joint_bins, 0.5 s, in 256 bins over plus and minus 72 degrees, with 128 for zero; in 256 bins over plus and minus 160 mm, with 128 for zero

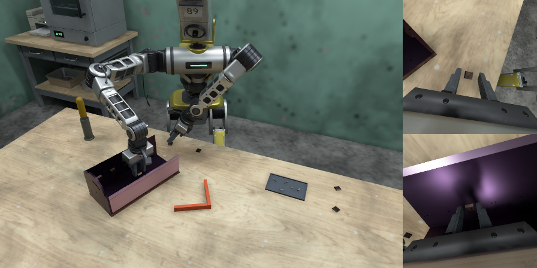R joints 100 39 -121 85 -79 75 -2, 481 -260 34, -11 -10 -99, 68 -74 0, 30. L joints 115 -7 -133 111 -72 6 -6, 271 -135 41, -14 -56 -82, -97 24 0, 39. Torso joints 325. Base. Camera 1364 -76 824, -82 6 -58, 7 100 1

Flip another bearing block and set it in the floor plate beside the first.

135 128 131 129 132 136 128 70 126 120 121 124 127 120 130 91 128 128 128 128
